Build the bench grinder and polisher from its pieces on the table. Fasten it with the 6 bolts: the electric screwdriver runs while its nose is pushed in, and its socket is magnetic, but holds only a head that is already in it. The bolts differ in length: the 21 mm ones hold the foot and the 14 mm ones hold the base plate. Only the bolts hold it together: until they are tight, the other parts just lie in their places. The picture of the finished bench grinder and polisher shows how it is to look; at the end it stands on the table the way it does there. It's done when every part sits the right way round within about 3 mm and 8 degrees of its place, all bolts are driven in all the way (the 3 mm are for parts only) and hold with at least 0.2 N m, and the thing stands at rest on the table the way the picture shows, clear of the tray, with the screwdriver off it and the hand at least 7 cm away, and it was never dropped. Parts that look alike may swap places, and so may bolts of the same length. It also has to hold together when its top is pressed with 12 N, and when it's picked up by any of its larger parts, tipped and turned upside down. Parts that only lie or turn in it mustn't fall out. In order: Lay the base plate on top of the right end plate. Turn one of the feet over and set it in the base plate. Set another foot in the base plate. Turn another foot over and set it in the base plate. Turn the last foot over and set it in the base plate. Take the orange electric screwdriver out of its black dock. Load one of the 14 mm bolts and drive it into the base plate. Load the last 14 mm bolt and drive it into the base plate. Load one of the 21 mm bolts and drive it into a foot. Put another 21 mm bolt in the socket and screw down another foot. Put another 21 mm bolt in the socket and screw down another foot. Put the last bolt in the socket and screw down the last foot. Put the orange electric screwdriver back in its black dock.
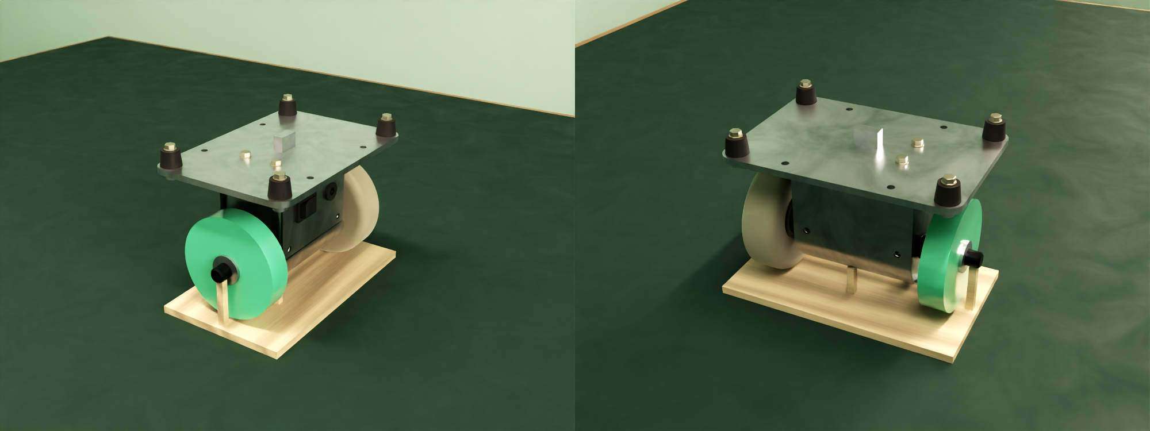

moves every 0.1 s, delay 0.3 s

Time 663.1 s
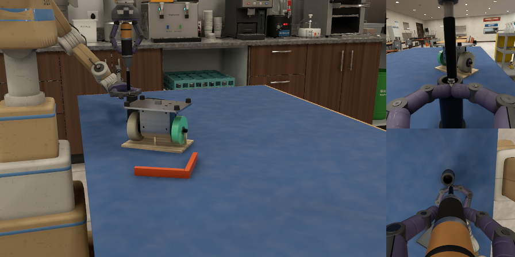C516 R442532611500600499401500484030t500477646i500523646e441442561 L442569611544502410410501456000t500508629i500495630e371530693

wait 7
R500499498
hold
R500499498
R499499498
hold
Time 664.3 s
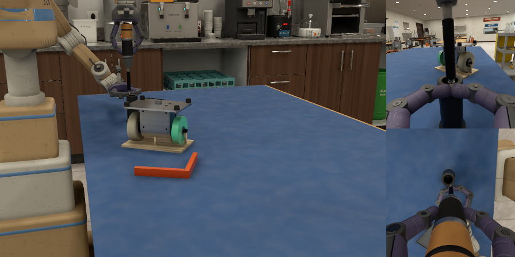C516 R442532611500600499401500484030t500477646i500523646e441442561 L442569611544502410410501456000t500508629i500495630e371530693

R499498499
R500498499
hold
R498499499
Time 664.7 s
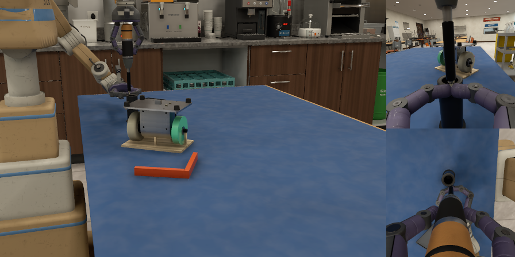C516 R443533611500600499401500484030t500477646i500523646e441442561 L442569611544502410410501456000t500508629i500495630e371530693

hold
R498498498
hold
R499498497
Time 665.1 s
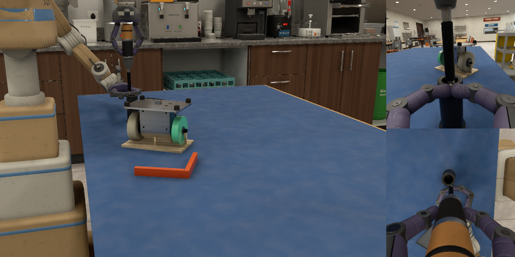C516 R443533611500600499401500485030t500477646i500523646e441442561 L442569611544502410410501456000t500508629i500495630e371530693

hold
R500498498
R500498499
R500498500
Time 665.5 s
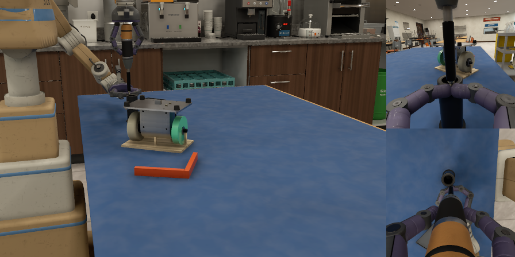C516 R442533611500600499401500484030t500477646i500523646e441442561 L442569611544502410410501456000t500508629i500495630e371530692

R499498500
hold
hold
hold
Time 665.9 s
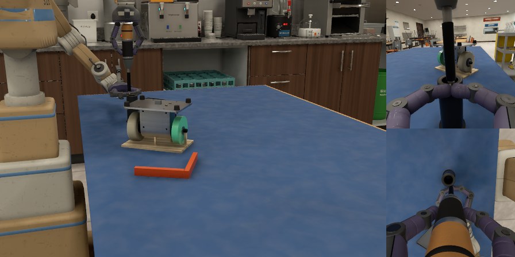C516 R443533611500600499401500484030t500477646i500523646e441442561 L442569611544502410410501456000t500508629i500495630e371530693

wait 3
Lt500496498
hold
R498498499501495500500
R498498499501488500500
R499498499501483500500
R499498498501481500500
